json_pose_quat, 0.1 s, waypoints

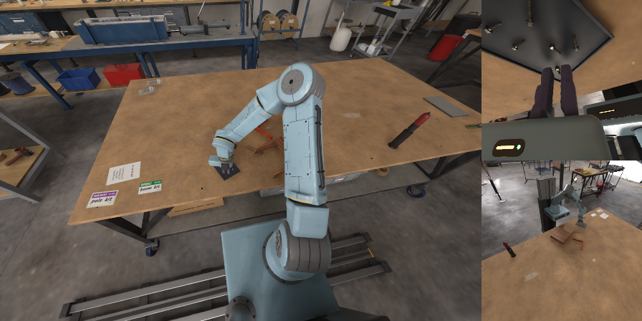R 448 149 28, -7 2 -100, -30 -95 0, 11. Base. Camera 14 170 675, 60 -12 -79, -20 -98 0
{"arm": {"position": [0.448, 0.149, 0.028], "rotation": [0.005, -0.987, 0.154, 0.036], "gripper": 0.011}, "base": [0.000, 0.000, 0.000]}

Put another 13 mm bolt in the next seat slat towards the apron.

{"arm": {"position": [0.451, 0.149, 0.019], "rotation": [0.006, -0.986, 0.162, 0.034]}}
